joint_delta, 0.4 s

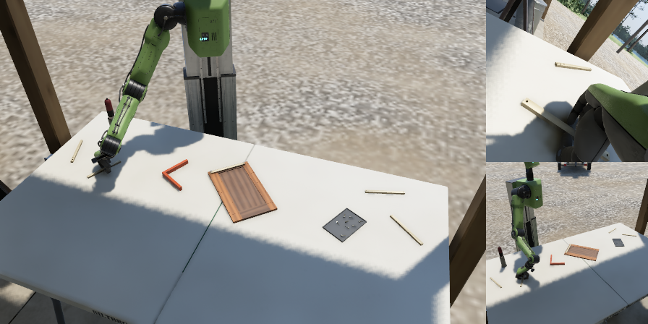R joints 17 30 55 -100 129, 353 -510 -4, -1 -1 -100, -82 -57 2, 7, tips 17 31 106, 18 63 108, 6 44 74, -10 40 66. Torso joints 774. Base. Camera 1782 -70 1197, -75 9 -65, 13 99 -1

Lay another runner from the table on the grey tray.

R502499494504500493t500503500i501494500m500500500r500500499 B500500500
